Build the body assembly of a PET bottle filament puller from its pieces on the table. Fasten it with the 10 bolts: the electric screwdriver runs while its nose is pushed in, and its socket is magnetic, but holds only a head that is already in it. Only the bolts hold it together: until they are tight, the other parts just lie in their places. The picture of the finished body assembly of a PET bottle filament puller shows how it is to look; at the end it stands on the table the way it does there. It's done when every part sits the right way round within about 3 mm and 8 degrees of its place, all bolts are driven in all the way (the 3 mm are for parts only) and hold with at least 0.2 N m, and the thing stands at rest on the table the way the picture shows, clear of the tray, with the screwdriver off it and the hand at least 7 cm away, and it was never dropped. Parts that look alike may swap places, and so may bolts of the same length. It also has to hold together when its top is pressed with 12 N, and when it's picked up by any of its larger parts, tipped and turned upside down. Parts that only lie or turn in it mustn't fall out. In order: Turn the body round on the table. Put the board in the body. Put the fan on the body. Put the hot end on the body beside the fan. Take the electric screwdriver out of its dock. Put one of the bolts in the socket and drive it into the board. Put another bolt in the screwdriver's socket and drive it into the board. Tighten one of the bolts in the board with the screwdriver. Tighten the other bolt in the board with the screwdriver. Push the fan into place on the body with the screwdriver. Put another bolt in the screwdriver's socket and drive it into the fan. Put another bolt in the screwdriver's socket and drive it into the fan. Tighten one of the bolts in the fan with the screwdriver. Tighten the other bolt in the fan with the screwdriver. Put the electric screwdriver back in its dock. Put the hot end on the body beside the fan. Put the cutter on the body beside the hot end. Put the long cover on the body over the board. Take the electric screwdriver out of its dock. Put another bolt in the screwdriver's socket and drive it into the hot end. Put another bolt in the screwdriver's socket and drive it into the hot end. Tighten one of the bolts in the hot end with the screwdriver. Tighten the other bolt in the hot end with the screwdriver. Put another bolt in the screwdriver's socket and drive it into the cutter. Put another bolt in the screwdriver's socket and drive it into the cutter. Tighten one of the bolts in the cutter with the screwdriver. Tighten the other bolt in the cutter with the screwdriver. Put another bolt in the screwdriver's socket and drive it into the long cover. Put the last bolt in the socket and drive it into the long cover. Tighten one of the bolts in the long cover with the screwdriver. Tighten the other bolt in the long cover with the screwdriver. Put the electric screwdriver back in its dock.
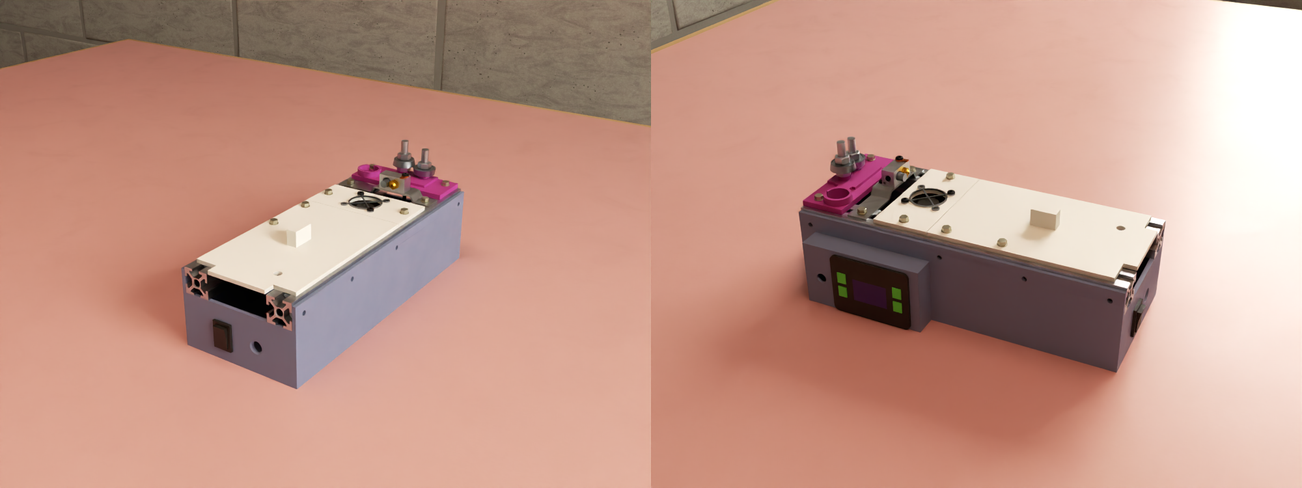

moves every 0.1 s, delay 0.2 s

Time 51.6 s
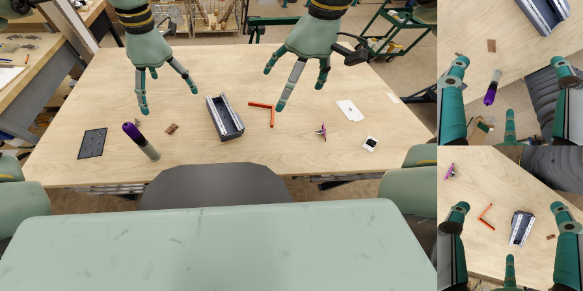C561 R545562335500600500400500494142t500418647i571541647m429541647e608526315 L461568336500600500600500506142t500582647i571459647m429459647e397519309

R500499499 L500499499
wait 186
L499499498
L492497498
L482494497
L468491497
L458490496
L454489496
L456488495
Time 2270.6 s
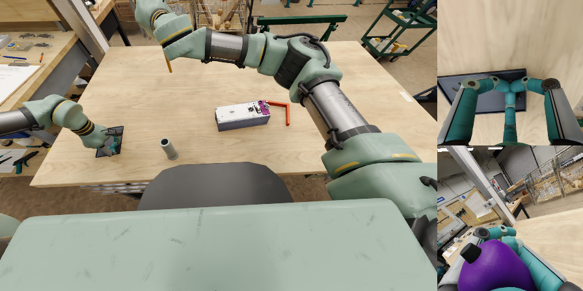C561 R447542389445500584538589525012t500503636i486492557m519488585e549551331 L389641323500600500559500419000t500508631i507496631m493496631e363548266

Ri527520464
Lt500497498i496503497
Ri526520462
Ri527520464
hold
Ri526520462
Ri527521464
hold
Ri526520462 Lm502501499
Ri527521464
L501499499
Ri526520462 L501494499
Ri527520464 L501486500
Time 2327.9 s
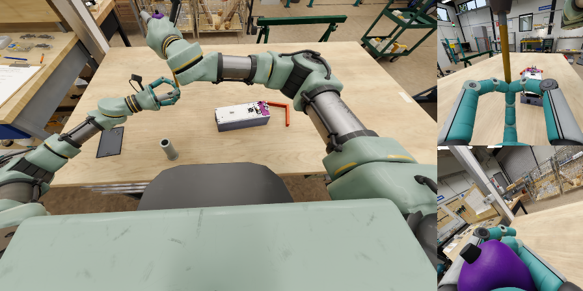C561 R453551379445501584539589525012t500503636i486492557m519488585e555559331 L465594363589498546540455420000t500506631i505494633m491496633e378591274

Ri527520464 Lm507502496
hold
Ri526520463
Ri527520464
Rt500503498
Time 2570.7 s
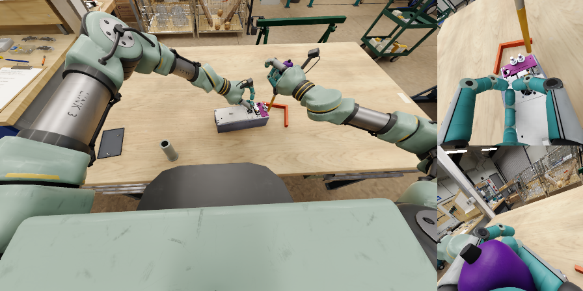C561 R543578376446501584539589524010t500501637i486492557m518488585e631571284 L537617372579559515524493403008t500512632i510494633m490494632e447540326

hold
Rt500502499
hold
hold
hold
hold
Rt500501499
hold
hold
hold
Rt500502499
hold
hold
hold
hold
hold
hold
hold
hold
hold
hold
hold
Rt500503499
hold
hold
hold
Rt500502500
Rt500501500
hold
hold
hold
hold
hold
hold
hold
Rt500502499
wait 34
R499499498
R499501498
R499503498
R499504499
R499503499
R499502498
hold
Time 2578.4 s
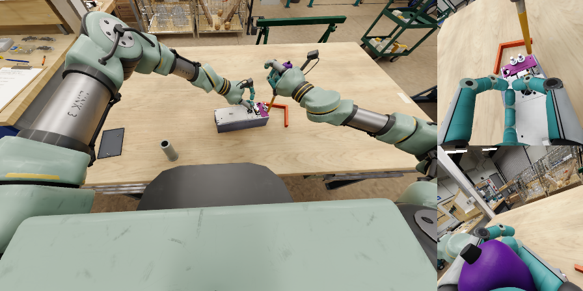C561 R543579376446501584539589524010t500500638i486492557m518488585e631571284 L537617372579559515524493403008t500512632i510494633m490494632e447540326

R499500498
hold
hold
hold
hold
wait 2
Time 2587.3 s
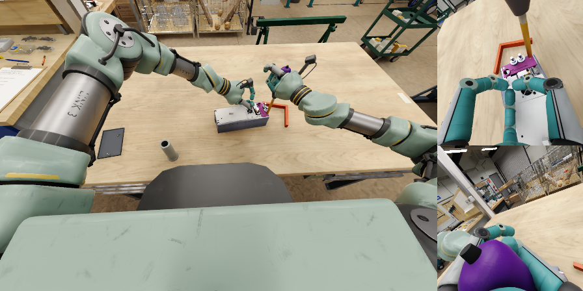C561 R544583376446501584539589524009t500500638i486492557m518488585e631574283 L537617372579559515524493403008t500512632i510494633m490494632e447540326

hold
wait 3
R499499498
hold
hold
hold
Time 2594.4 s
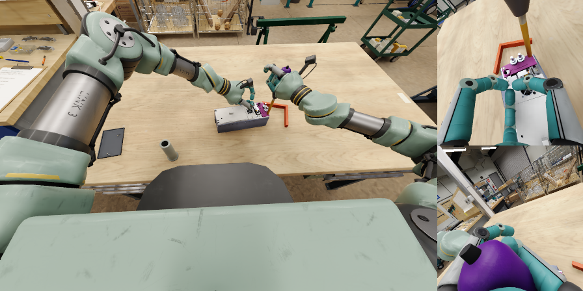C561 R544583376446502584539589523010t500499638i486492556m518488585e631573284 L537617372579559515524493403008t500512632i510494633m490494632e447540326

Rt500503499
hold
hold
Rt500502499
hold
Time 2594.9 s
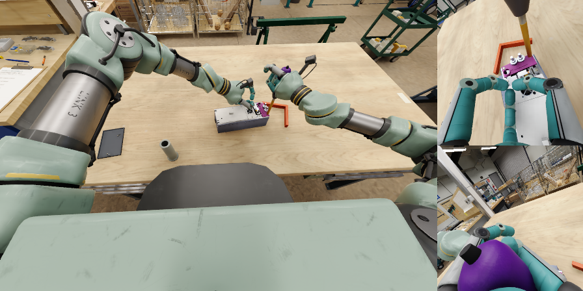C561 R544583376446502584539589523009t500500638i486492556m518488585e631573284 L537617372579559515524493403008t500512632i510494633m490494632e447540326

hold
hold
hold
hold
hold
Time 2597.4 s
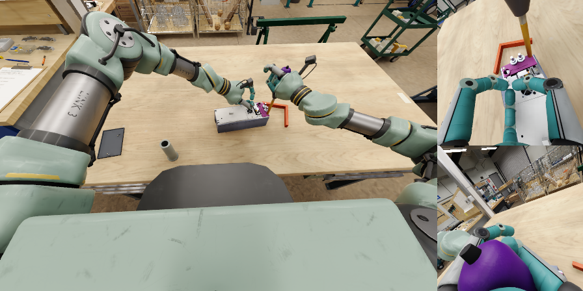C561 R544583376446502584539589523010t500500638i486492556m518488585e631574283 L537617372579559515524493403008t500512632i510494633m490494632e447540326

hold
hold
hold
hold
hold
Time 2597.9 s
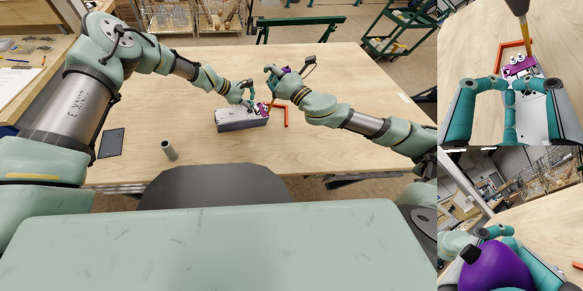C561 R544583376446502584539589523010t500499638i486492556m518488585e631574283 L537617372579559515524493403008t500512632i510494633m490494632e447540326

hold
hold
hold
Rt500503498
hold
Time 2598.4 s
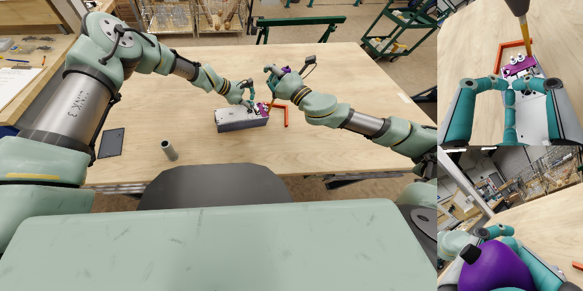C561 R544583376446502584539589523010t500499638i486492556m518488585e631574283 L537617372579559515524493403008t500512632i510494633m490494632e447540326

hold
hold
hold
Rt500503499
hold
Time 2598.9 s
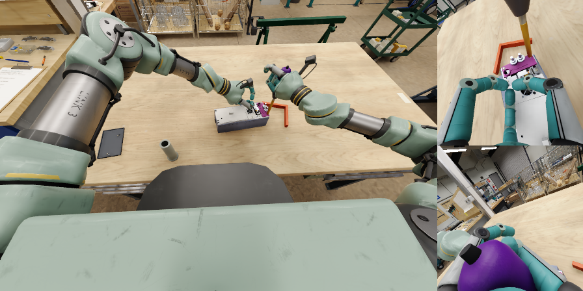C561 R544583376446502584539589523010t500500637i486492556m518488585e631574283 L537617372579559515524493403008t500512632i510494633m490494632e447540326

Rt500502499
hold
hold
hold
Rt500501500
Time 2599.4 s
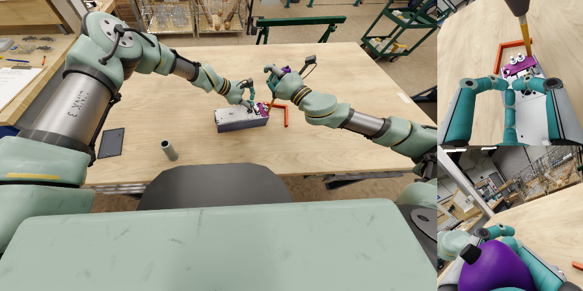C561 R544583376446502584539589523010t500500637i486492556m518488585e631574283 L537617372579559515524493403008t500512632i510494633m490494632e447540326

hold
hold
hold
hold
hold
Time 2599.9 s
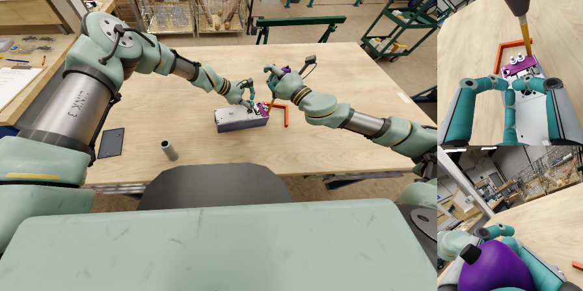C561 R544583376446502584539589523010t500500638i486492556m518488585e631574283 L537617372579559515524493403008t500512632i510494633m490494632e447540326

hold
hold
hold
hold
hold
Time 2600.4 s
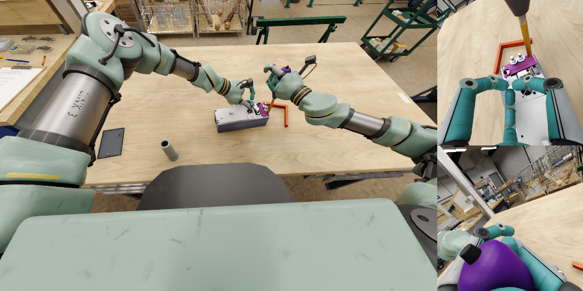C561 R544583376446502584539589523010t500500638i486492556m518488585e631574283 L537617372579559515524493403008t500512632i510494633m490494632e447540326

hold
R499497499
hold
hold
hold
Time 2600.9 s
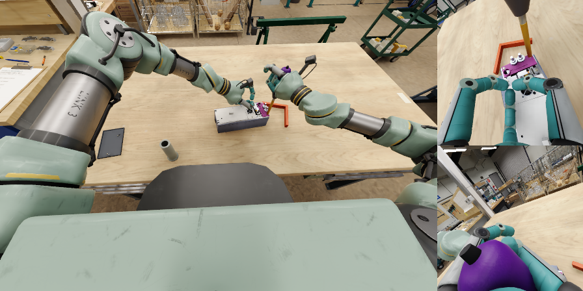C561 R544583376446502584539589523010t500500638i486492556m518488585e631574283 L537617372579559515524493403008t500512632i510494633m490494632e447540326

hold
R498498498500500500500
hold
R499499499
R499500499
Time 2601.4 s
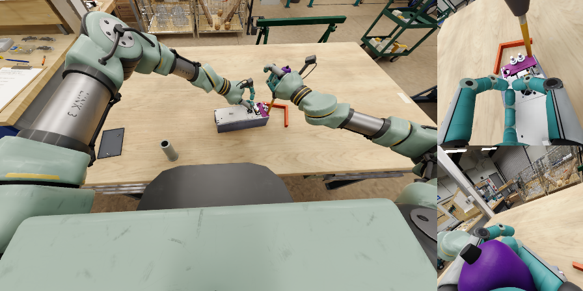C561 R544583376446502584539589524009t500500638i486492556m518488585e631574283 L537617372579559515524493403008t500512632i510494633m490494632e447540326

hold
hold
hold
hold
hold
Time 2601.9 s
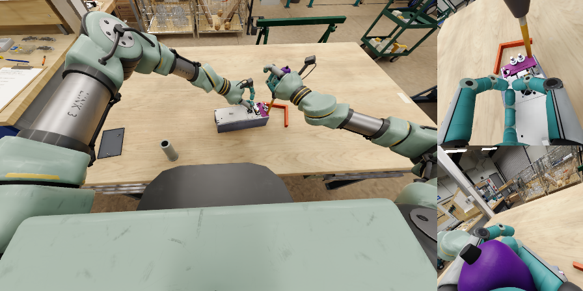C561 R544583376446502584539589524010t500500638i486492556m518488585e631574284 L537617372579559515524493403008t500512632i510494633m490494632e447540326

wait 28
Rt500503499
hold
hold
hold
R498500500t500502499
R498501500
R497502501
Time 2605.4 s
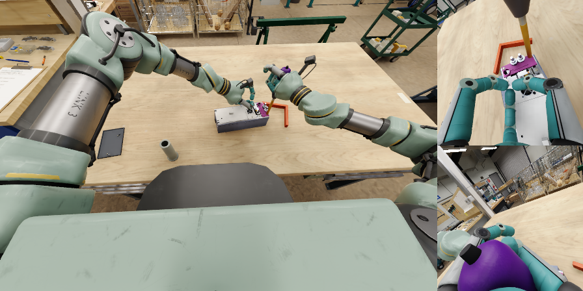C561 R544583376446502584539589523009t500500638i486492556m518488585e631574284 L537617372579559515524493403008t500512632i510494633m490494632e447540326

R498502500
R498502500t500501499
hold
hold
Rt500502499
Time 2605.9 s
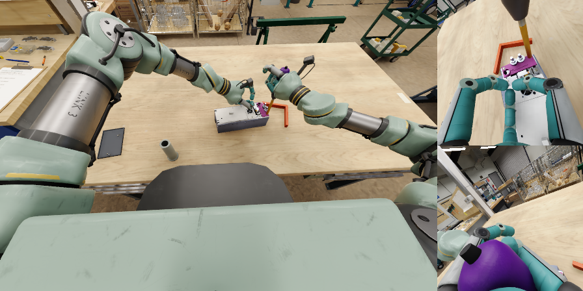C561 R543584377446503584540589523010t500500638i486492556m518488585e630574284 L537617372579559515524493403008t500512632i510494633m490494632e447540326

hold
R499499498
R499498498
R499497498
R499497498
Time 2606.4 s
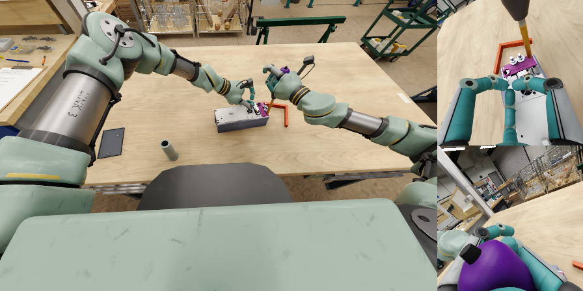C561 R544584377446503584540589522010t500499638i486492556m518488585e630574284 L537617372579559515524493403008t500512632i510494633m490494632e447540326

hold
Rt500503499
hold
hold
hold
hold
Rt500502499
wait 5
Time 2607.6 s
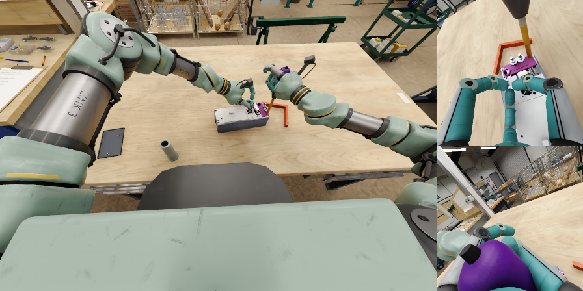C561 R544583377446502584539589523009t500500638i486492556m518488585e631574284 L537617372579559515524493403008t500512632i510494633m490494632e447540326

Rt500501499
hold
hold
hold
hold
hold
Rt500502499
hold
hold
hold
hold
Rt500503499
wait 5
Rt500502499
hold
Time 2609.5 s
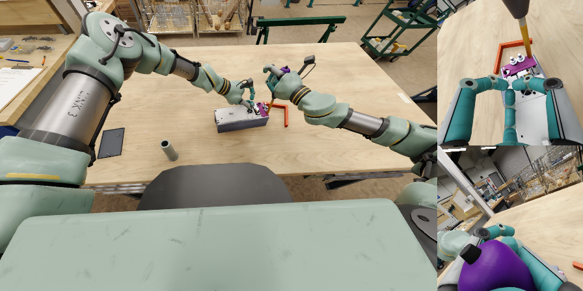C561 R544583377446502584539589523009t500500638i486492556m518488585e631574284 L537617372579559515524493403008t500512632i510494633m490494632e447540326

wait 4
Rt500501500
hold
hold
hold
R499495498
R499487497
R499484497
L499498498
R499494498
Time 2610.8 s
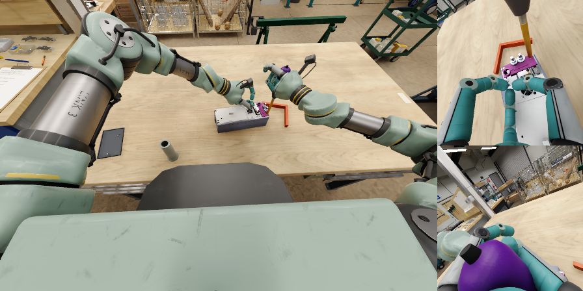C561 R543581376446501584539589524010t500499638i486492556m518488585e631572284 L537617372579559515524493403008t500512632i510494633m490494632e447540326

hold
R500497499
hold
hold
hold
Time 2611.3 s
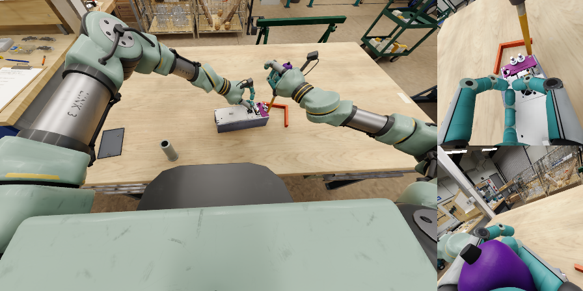C561 R544580376446501584539589524010t500499638i486492556m518488585e631572284 L537617372579559515524493403008t500512632i510494633m490494632e447540326

hold
hold
hold
hold
hold
hold
hold
hold
hold
hold
Rt500502499
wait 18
Rt500503499
hold
hold
hold
Rt500502499
hold
hold
Rt500501499
hold
hold
hold
hold
hold
hold
hold
hold
Rt500502499
hold
hold
hold
hold
Ri525520463
hold
Rt500503499
hold
hold
hold
hold
Rt500502499
hold
hold
R499492499
R498483501t500501499
R496479512
R493483526
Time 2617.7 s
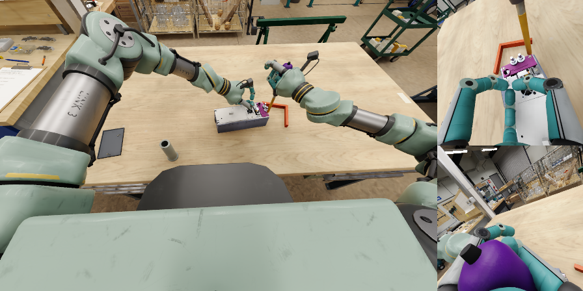C561 R544579376446501584538589524009t500500638i486492556m518488585e631572284 L537617372579559515524493403008t500512632i510494633m490494632e447540326

R492491537
R492497540
R494504531499500499500
R496511518
R498515506
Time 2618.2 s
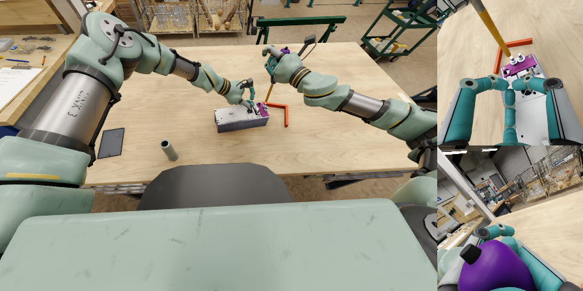C561 R541574388446501584539589524010t500500637i486492556m518488585e627569292 L537617372579559515524493403008t500512632i510494633m490494632e447540326

R499516501
R500511499
hold
hold
hold
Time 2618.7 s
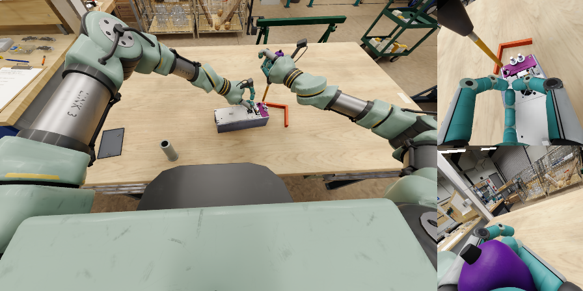C561 R541580393445502584539589523010t500499638i486492556m518488585e623574295 L538617371579559515524493403008t500512632i510494633m490494632e447540326

Rt500502499
hold
Rt500503499
hold
hold
hold
hold
hold
Rt500502499
hold
hold
hold
Rt500501500
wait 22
R499499499
R498501499
R498502499
R498502499500500499500
R499501499
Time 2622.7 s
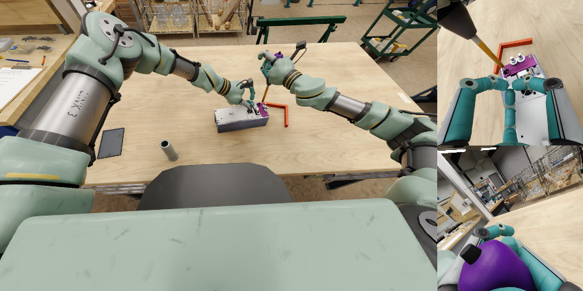C561 R540582393446502584539589523010t500499638i486492556m518488585e623575294 L537617371579559515524493403008t500512632i510494633m490494632e447540326

R499501499
hold
R499500499t500502499
R499500500
R498500500
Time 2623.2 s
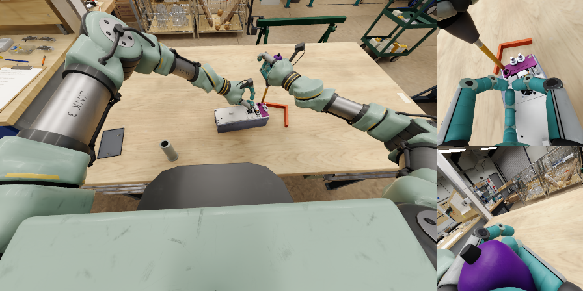C561 R540583393446501584539589524010t500499638i486492556m518488585e622576294 L537617371579559515524493403008t500512632i510494633m490494632e447540326

R498500500
R498501500
hold
R498501500
R499502500
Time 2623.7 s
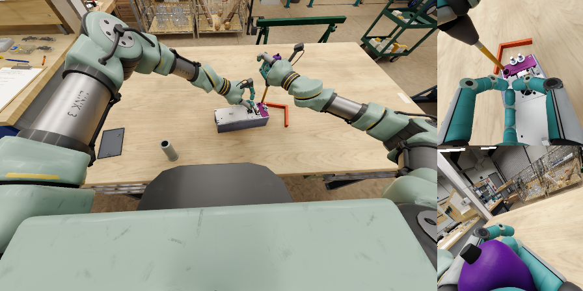C561 R540583394446502584540589523010t500500638i486492556m518488585e622576295 L537617372579559515524493403008t500512632i510494633m490494632e447540326

R499502499
hold
hold
R498502499
hold
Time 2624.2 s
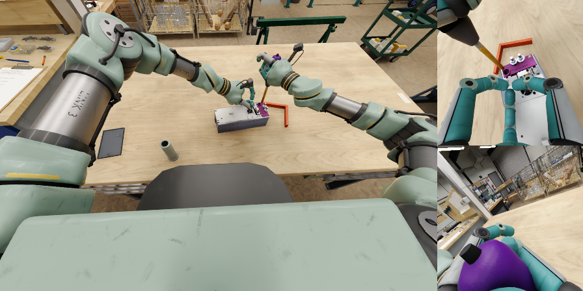C561 R540584394446503584540589523010t500500638i486492556m518488585e622575296 L538617372579559515524493403008t500512632i510494633m490494632e447540326

hold
R499502499
hold
R499501499
R499501499
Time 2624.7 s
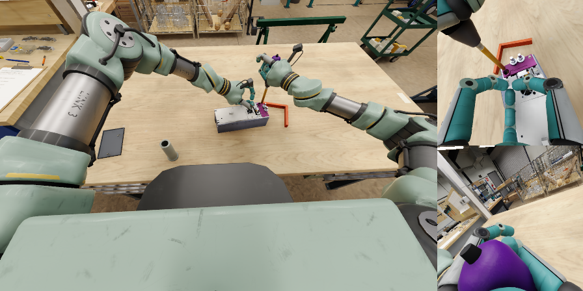C561 R540584394446503584540589522010t500499638i486492556m518488585e622575296 L538617372579559515524493403008t500512632i510494633m490494632e447540326

hold
Rt500503499
hold
hold
hold
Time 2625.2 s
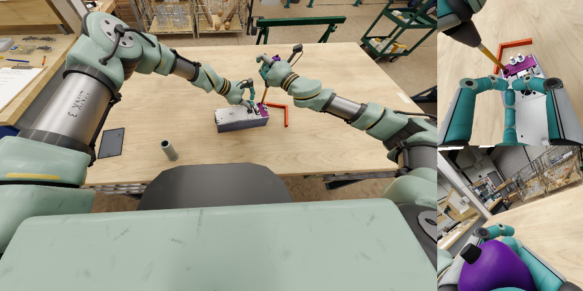C561 R540585394446503584540589522010t500500638i486492556m518488585e622576296 L538617372579559515524493403008t500512632i510494633m490494632e447540326

hold
Rt500502499
hold
hold
hold
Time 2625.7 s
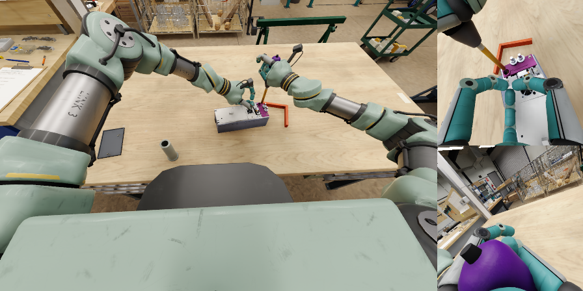C561 R540585394446503584540589522009t500500638i486492556m518488585e622576296 L538617372579559515524493403008t500512632i510494633m490494632e447540326

Rt500501499
hold
hold
hold
hold
hold
hold
Rt500502499
hold
hold
hold
Rt500503499
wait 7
Rt500502499
R499501499
hold
hold
hold
Rt500501499
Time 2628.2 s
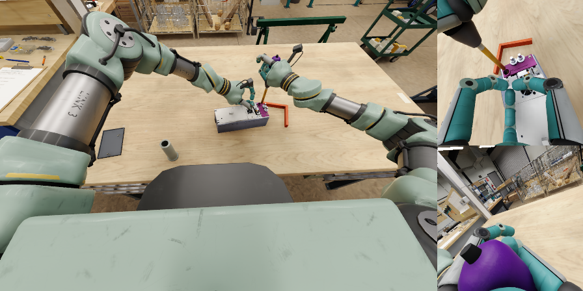C561 R540585394446503584540589522009t500500638i486492556m518488585e622576296 L538617372579559515524493403008t500512632i510494633m490494632e447540326

hold
hold
hold
hold
hold
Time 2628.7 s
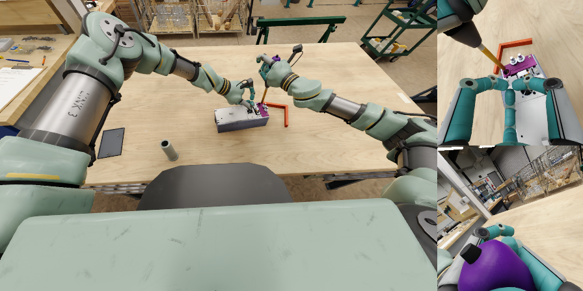C561 R540585394446503584540589522010t500499638i486492556m518488585e622576296 L538617372579559515524493403008t500512632i510494633m490494632e447540326

hold
hold
Rt500502499
hold
Rt500503499
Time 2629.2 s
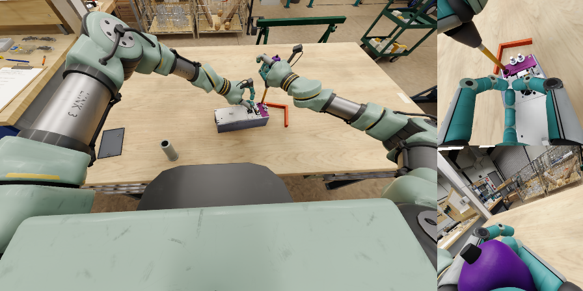C561 R540585394445503584540589522010t500499638i486492556m518488585e622576296 L538617372579559515524493403008t500512632i510494633m490494632e447540326

hold
hold
hold
hold
hold
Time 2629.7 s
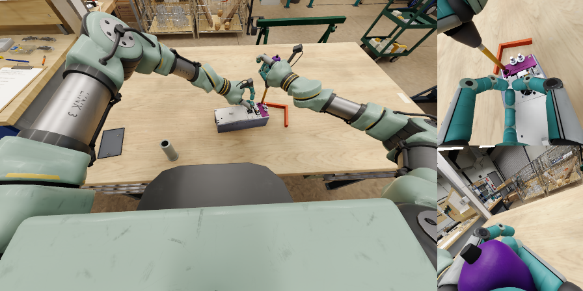C561 R540585394446503584540589522009t500500638i486492556m518488585e622576296 L538617372579559515524493403008t500512632i510494633m490494632e447540326

hold
hold
hold
Rt500502499
hold
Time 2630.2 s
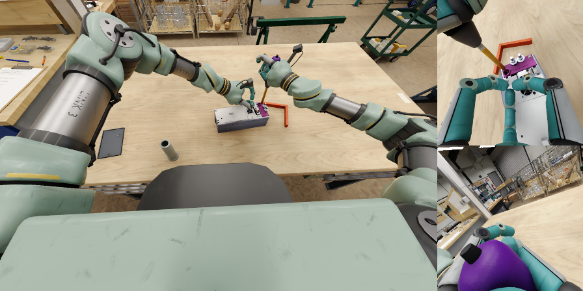C561 R540585394446503584540589522009t500500638i486492556m518488585e622576296 L538617372579559515524493403008t500512632i510494633m490494632e447540326

hold
hold
hold
Rt500501500
hold
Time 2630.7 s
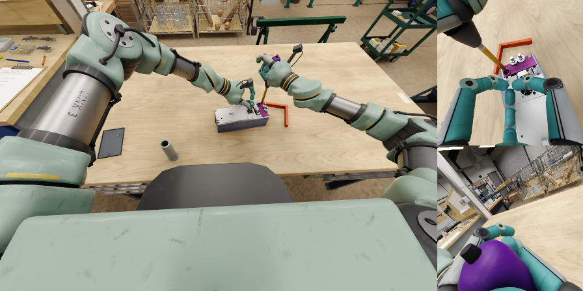C561 R540585394446503584540589522009t500500638i486492556m518488585e622576296 L538617372579559515524493403008t500512632i510494633m490494632e447540326

hold
hold
hold
hold
R499501499
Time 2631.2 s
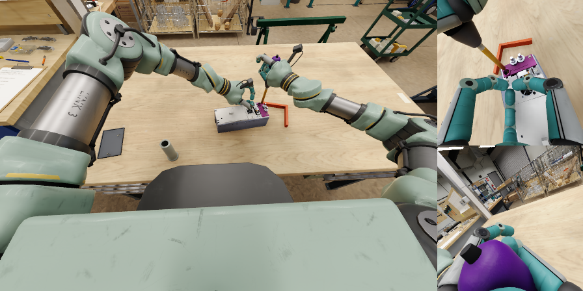C561 R540585394446503584540589522010t500499638i486492556m518488585e622576296 L538617372579559515524493403008t500512632i510494633m490494632e447540326

hold
hold
R499501500
hold
hold
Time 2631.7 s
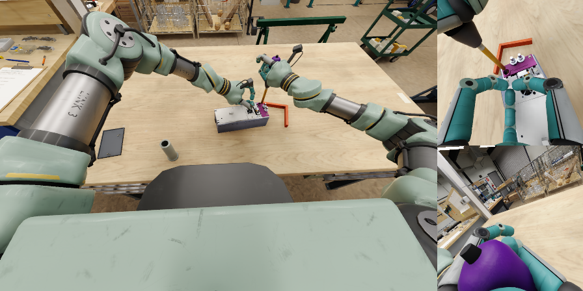C561 R540585394445503584540589523010t500499638i486492556m518488585e622576295 L538617372579559515524493403008t500512632i510494633m490494632e447540326

hold
R499501499
hold
hold
hold
